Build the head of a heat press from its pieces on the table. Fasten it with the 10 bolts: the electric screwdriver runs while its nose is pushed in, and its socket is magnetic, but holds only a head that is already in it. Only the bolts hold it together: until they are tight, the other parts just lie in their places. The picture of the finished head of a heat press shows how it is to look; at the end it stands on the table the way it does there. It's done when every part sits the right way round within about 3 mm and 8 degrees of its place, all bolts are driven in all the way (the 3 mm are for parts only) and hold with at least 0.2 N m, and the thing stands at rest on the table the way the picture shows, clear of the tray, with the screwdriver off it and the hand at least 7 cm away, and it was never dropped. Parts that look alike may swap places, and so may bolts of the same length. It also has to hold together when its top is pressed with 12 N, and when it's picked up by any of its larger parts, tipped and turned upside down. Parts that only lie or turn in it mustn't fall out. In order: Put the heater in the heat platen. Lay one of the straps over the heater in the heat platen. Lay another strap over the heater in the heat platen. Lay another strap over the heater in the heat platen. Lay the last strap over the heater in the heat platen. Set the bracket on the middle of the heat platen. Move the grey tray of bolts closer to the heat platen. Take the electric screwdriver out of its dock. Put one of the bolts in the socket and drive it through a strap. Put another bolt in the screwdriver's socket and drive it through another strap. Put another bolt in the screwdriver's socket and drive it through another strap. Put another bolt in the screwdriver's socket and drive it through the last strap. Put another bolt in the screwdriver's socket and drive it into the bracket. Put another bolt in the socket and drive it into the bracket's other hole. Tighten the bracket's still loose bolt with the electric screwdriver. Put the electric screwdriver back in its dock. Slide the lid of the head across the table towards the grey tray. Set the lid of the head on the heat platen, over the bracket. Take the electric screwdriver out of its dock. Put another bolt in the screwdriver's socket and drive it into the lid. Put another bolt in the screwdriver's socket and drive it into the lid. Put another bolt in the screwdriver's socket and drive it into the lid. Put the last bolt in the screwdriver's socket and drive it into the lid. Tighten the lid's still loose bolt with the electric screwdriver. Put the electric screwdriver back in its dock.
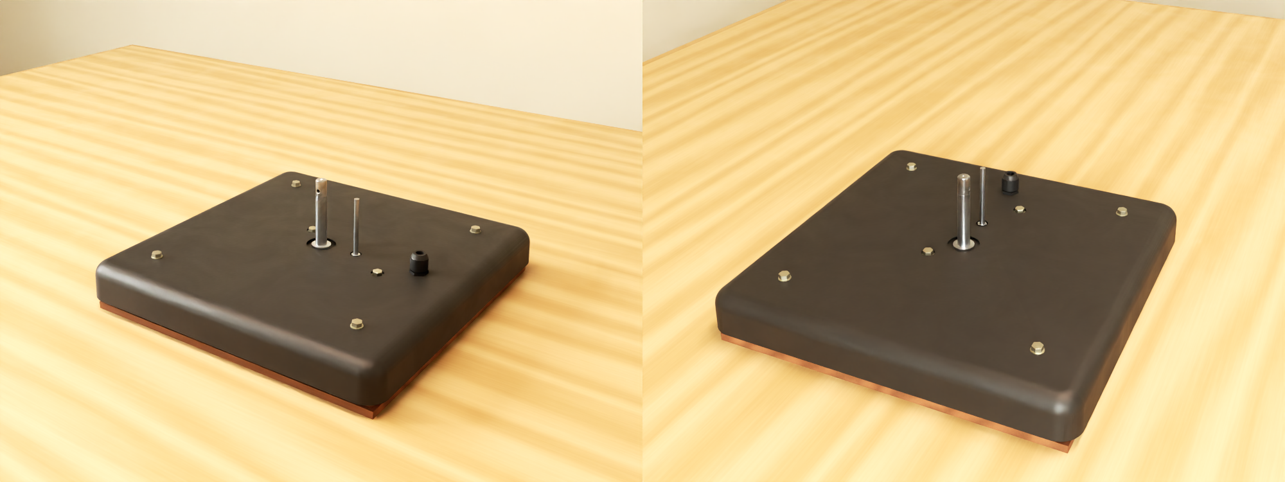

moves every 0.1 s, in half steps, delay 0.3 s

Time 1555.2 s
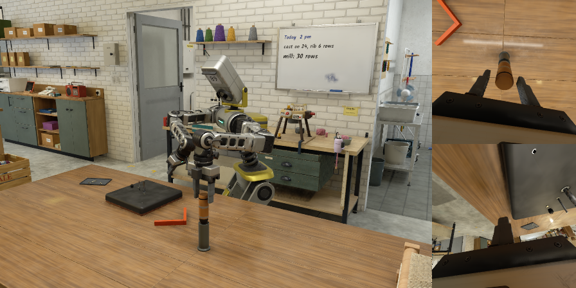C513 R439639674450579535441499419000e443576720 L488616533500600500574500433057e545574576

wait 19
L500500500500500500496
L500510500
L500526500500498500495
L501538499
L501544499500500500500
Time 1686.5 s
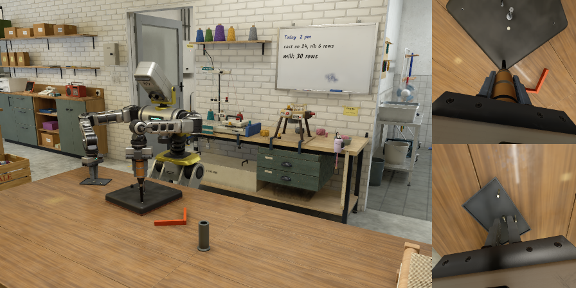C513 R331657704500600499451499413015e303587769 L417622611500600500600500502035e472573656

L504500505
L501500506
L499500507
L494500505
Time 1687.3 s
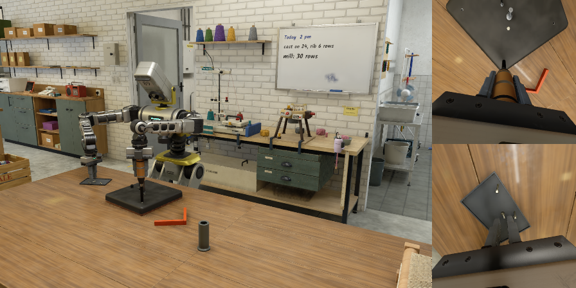C513 R329657705500600500451500413015e302586771 L417622612500600499600500502035e474573657

L503502501
L501504502
L501506502
L501508502
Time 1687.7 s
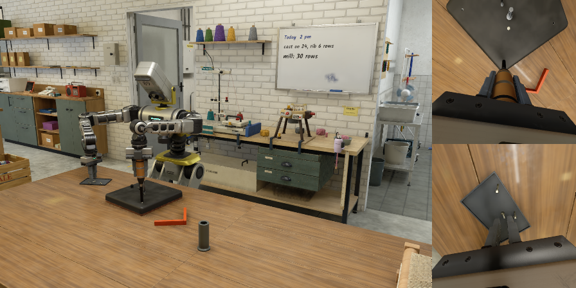C513 R329657705500600500451500413015e302586771 L417622611500600500600500501035e473573657

L500508500
L500508500
hold
hold
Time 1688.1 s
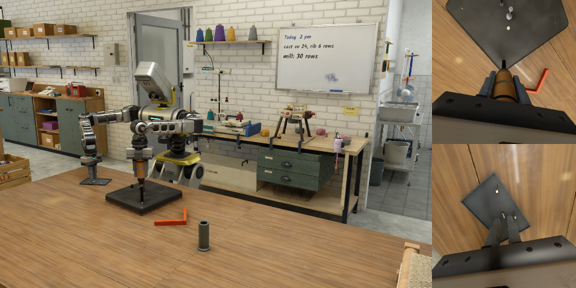C513 R329657705500600500451500413015e302586771 L417622611500600499600500502035e473573657

L499508503
hold
hold
L498508501
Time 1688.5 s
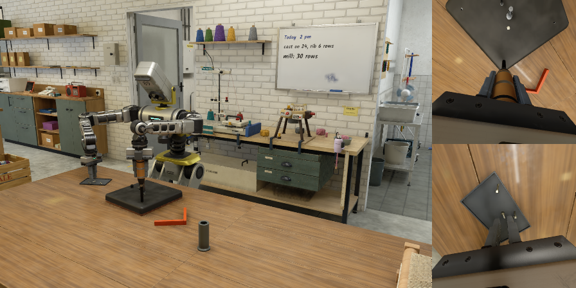C513 R329657705500600500451500413015e302586771 L417622611500600499600500502035e473573657

hold
L499508503
hold
hold
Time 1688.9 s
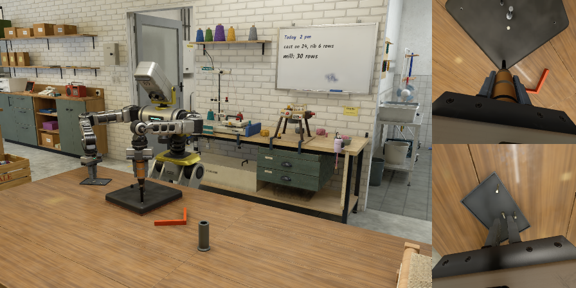C513 R329657705500600500451500413015e302586771 L417622611500600499600500502035e473573657

hold
hold
hold
hold
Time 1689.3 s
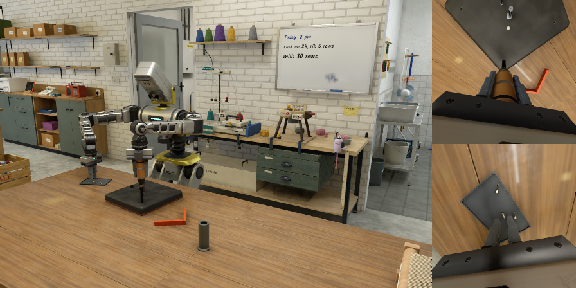C513 R329657705500600500451500413015e302586771 L417623611500600499600500502035e474573657

hold
hold
hold
hold
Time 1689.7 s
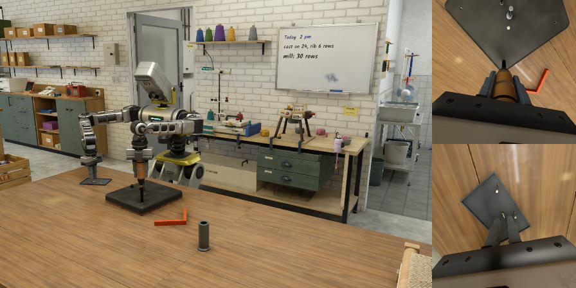C513 R329657705500600500451500413015e302586771 L417623611500600499600500502035e474573657

hold
hold
hold
hold
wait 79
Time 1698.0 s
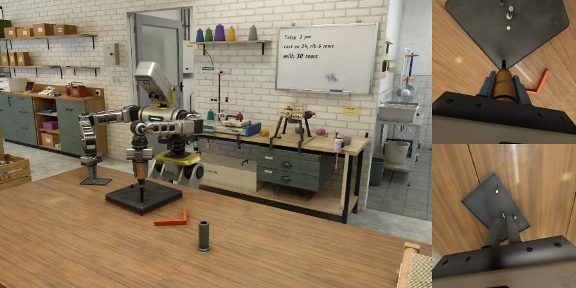C513 R329657705500600500451500413015e302586771 L417623611500600499600500502035e474573657

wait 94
R498506501500496500494 L498502501
R498520501500492500500 L498490501
R498528501500490500500 L495474504
R500524500498492501500 L490454511e495476503
R500516500 L480444527
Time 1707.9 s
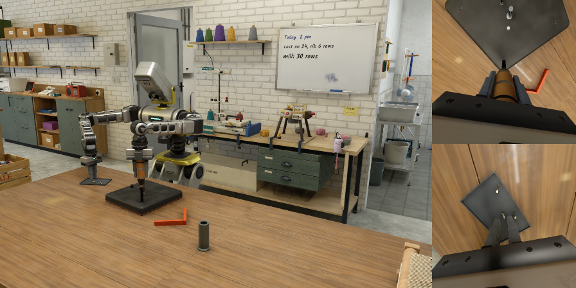C513 R329657705500600500452500412014e302587771 L417622611500600499600500502035e473573656

L461454549
R500502500500500500492 L444464566
L437464573e473478504
Re499496498 L438464575
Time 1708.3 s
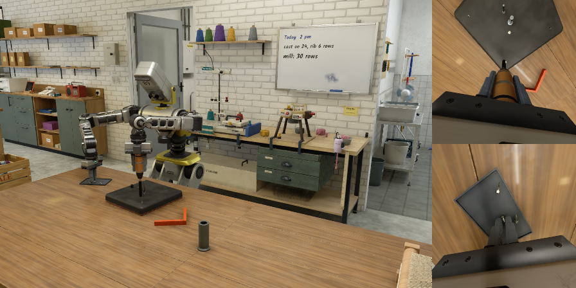C513 R329662705500600499457499410008e303589770 L415615614499600500600501501035e472569657

L439464573
L439464573
L440464574
L440464574
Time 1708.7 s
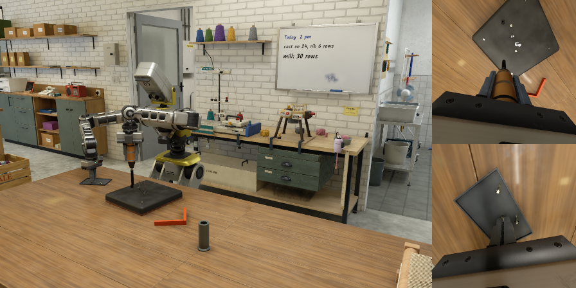C513 R329663705500600499457499410003e303589770 L402607630500600500600500501035e467565658

L441464576e451472514
L441466576
L438466575
L437466573
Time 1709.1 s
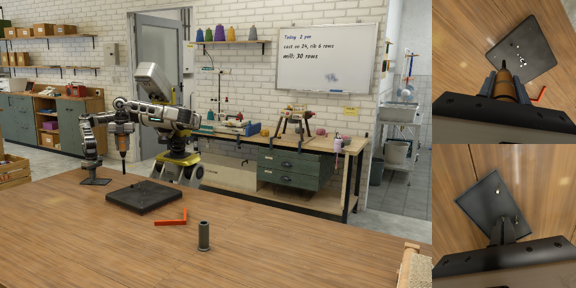C513 R329663705500600499457499410003e303588770 L388599646500600500600500501035e457561659

L441468572
L449470566e449474533
L461476549
L474484530
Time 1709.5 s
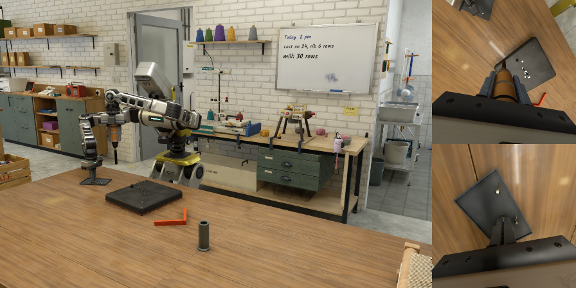C513 R329663705500600499457499410003e303588770 L374592663500600500600500501035e444556664

L489492514
hold
hold
hold
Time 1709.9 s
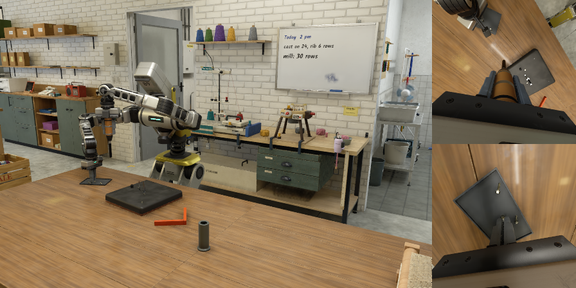C513 R329663705500600499457499410003e303588770 L365587674500600500600500501035e435552670

hold
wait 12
R500488500
R498468501
R504452494497500495500
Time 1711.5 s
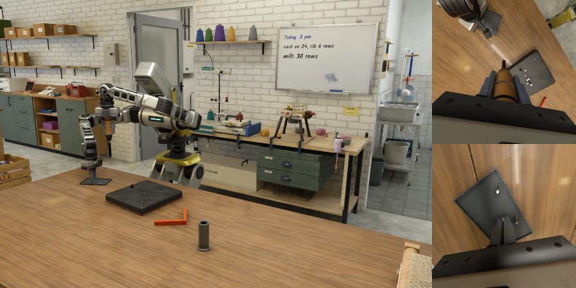C513 R329663705500600499457499410003e303588770 L365587675499600500600501501035e435552670

R514446487493500485500
R524458480488502479500
R533478476485502472500
R536490472483502468500
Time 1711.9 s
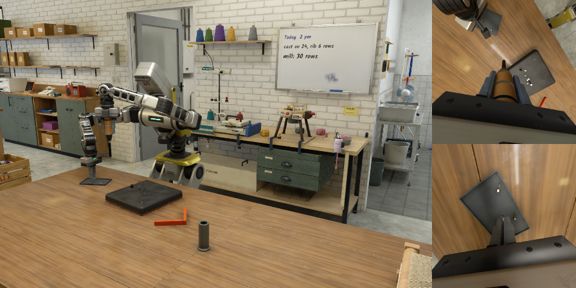C513 R329656705501600498457499410003e302586771 L365587675499600500600501501035e435552670

R533494471480504467500
R535492471480504467500
R535490471481502469500
R534488469481502469500
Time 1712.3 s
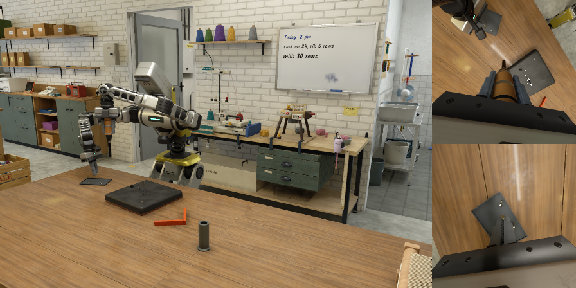C513 R336650700521597488455498411003e301587774 L365587675499600500600501501035e435552670

R535490471483502468500e503518505
R536490472483502468500
R533488471480504467500
R531488472480504467500
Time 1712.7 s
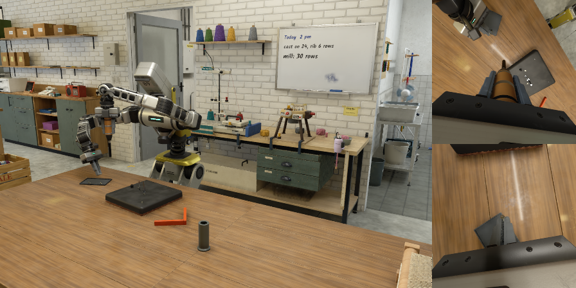C513 R343648693543586474453497412003e301592777 L365587675499600500600501501035e435552670

R531486472483502468500
R534486473483502468500
R531488472481502469500
R529488473481502469500
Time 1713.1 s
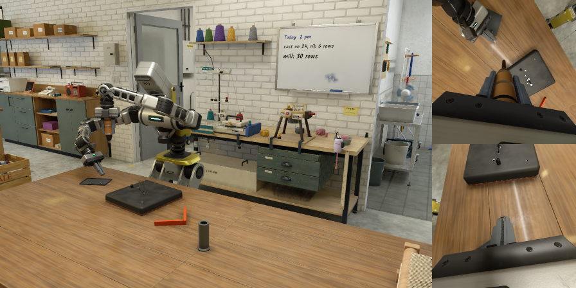C513 R351646687562569461450497414003e303598778 L365587675499600500600501501035e435551670

R531486472483502468500
R531486472482504466500 L500508500
R529486473480504467500 L500522500
R525488477483502473500 L501532502
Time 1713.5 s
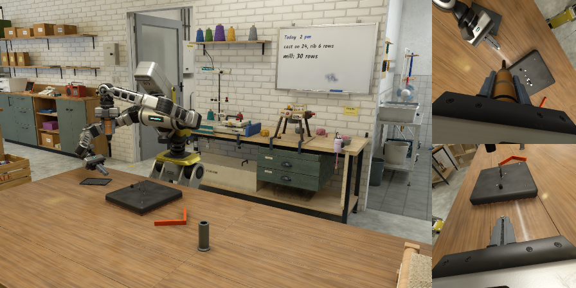C513 R358643681575546453448497414003e306607777 L365587675499600500600501501035e435551670

R521490484488502479500 L501536502
R514492491494502487500 L500534500
L500530500
R500500500 L500518500
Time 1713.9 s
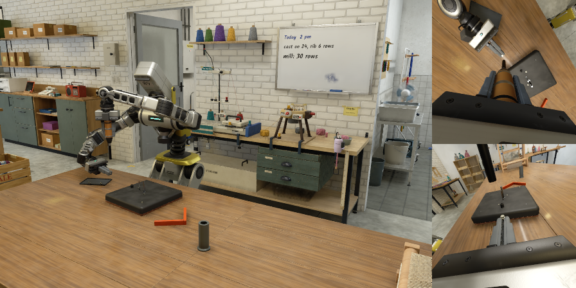C513 R364640675582521447446498416003e312618775 L365592675500600500600500501035e435554669

hold
L500498500
hold
hold
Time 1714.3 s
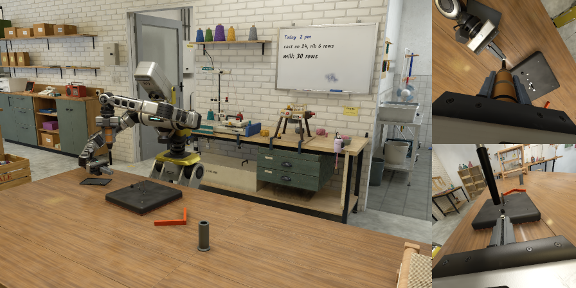C513 R366639674583514446445499416003e314621775 L365598675500600500600500501035e436557667

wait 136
L500500500
L500508500
L500518500
L500524500
L500524500
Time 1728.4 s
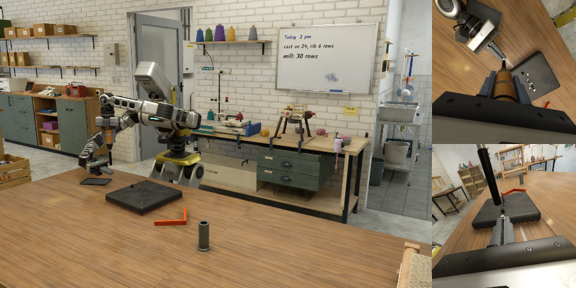C513 R366639674583515446445499416003e314621775 L365599675499600500600501501035e436557667

L500516500
R500498500 L500508500
L500506500
L500506500
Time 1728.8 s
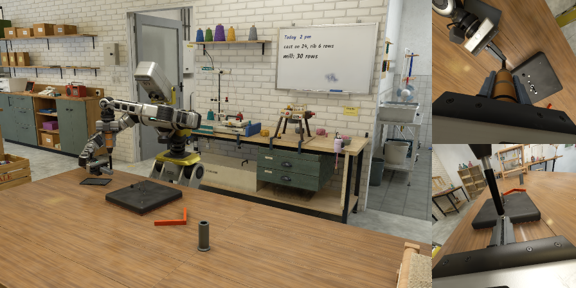C513 R366639674583515446445499416003e314621775 L365604675500600500600500501035e436560666

R500498500497500499500 L500506500
L500508500
L500510500
L500510500
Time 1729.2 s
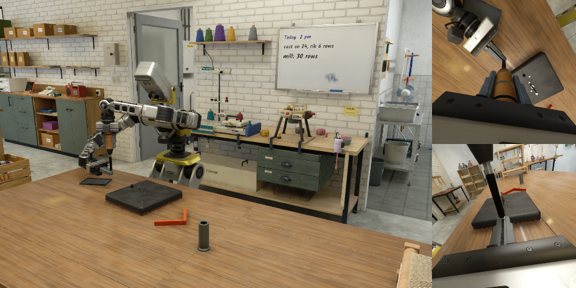C513 R365639674583515446445499416003e314621775 L365605675499600500600501501035e436561666

hold
hold
hold
hold
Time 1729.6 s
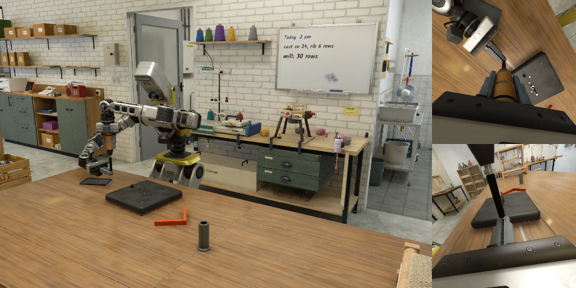C513 R365639674583515446445499416002e314621775 L365607674500600500600500502035e436561665

hold
hold
hold
hold
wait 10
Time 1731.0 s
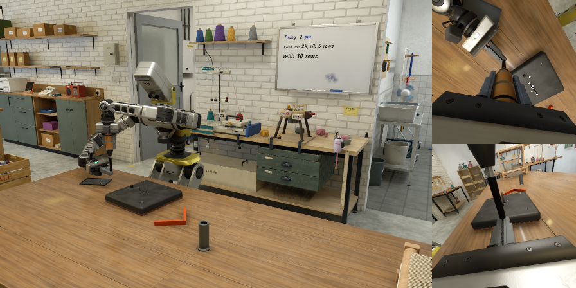C513 R365639674583515446445499416002e314621775 L365607674500600500600500502035e436561665

hold
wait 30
R502498499500500500514
R502498499500500500512 L501502502
L501498502
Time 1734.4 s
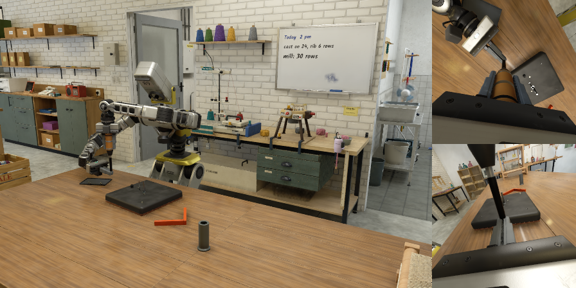C513 R365639674583515446445499416002e314621775 L365607674500600500600500502035e436561665

L500492500
hold
L500494500
L500490500
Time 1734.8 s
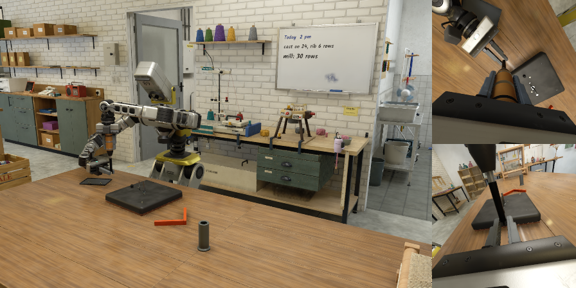C513 R366638673583514446445499416014e314621775 L365607675499600500600501501035e436562665

L500476500
R495500504 L507470501
R482496513 L530478504e528484494
R471494522498496501500e485488516 L555492505
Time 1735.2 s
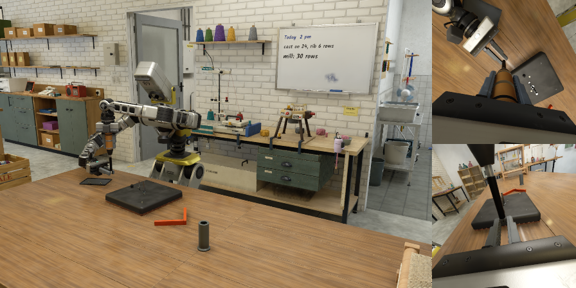C513 R366639673583514446445499416014e314621775 L365605674500600500600500502035e436561665

R466494527492488506500 L575506505
R472496526486480513500 L584518505
R485502520484474514500 L585524507
R495504513483472515500 L585524507
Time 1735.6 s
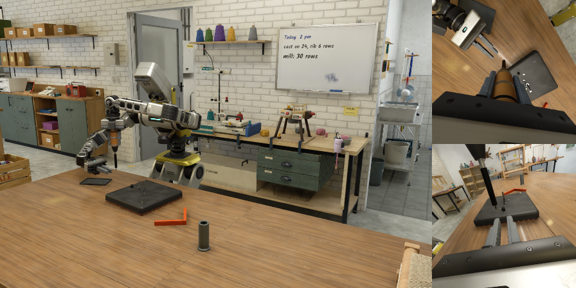C513 R362638676583514446446498416014e312620777 L371602675499600500600501501035e442559664

R497506512483472517500 L585522507e581510489
R498506514483474517500 L584520505
R498504514482474517500 L577522504
R497504512482472517500 L563526504
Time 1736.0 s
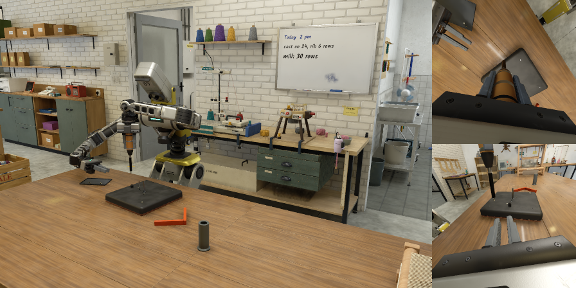C513 R358638681591519462466481408014e312618774 L392608677499600500600501501035e460562659

R496506511483472517500 L536528501
R497506512483472515500 L512524501
R495506513483474515500 L501514502
R495506513483474517500
